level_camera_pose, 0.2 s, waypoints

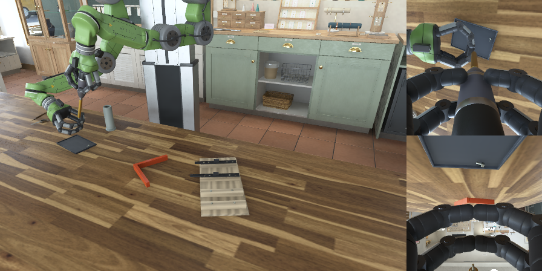R -509 506 1056, 76 50 -41, 48 0 88, 0, tips 18 -6 130, 18 6 130, -18 6 129, -18 -5 129. L -449 328 1021, -33 93 16, 85 37 -38, 14, tips 19 16 130, 18 -14 131, -18 -9 129, -18 11 130. Base. Camera 589, -1 46 89, 100 1 0
R373626514576550459548500588000t500500500i500500500m500500500r500500500 L388582505467593516585537462014t500500500i500500500m500500500r500500500 B500500500

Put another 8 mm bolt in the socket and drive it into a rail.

R373626514576551459548500588000t500504498i500495498m500497498r500503498 L388582506466593517585538462001t500495497i498508496m497502499r497496498
